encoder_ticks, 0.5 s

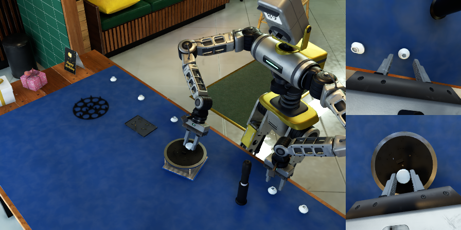R joints 83 27 -109 101 -127 58 70, 480 -54 90, 40 13 -91, 33 -95 0, 36. L joints 86 74 -125 130 -118 62 76, 275 286 56, 1 0 -100, 22 -98 0, 54. Torso joints 432. Base. Camera 1149 983 1280, -38 -67 -64, -87 50 -1
2990,2354,803,3203,607,2711,2846,36,3032,2885,621,3525,703,2753,2916,54,432,0,0,2048

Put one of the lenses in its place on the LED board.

2987,2355,802,3206,601,2712,2851,35,3032,2885,621,3526,703,2753,2916,54,432,0,0,2048
